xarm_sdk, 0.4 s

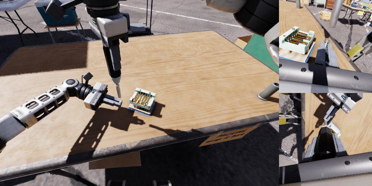R 405 73 304, 0 0 -100, 83 55 0, 33. L 409 84 101, -26 -95 -18, -96 27 -1, 4. Base. Head 0 49. Camera 118 0 500, 66 0 -75, 0 -100 0
right.set_servo_cartesian([405.1, 72.6, 303.7, 179.8, 0.0, 123.7])
right.set_gripper_position(259)
left.set_servo_cartesian([409.2, 84.4, 100.7, -176.0, -79.9, -109.4])
left.set_gripper_position(28)
base.move(0.0, 0.0, 0.0)
head.move(-0.1, 49.0)

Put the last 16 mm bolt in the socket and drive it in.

right.set_servo_cartesian([406.1, 71.9, 280.1, 179.8, 0.0, 123.7])
right.set_gripper_position(0)
left.set_servo_cartesian([409.1, 84.4, 101.2, -175.9, -79.9, -109.5])
left.set_gripper_position(0)
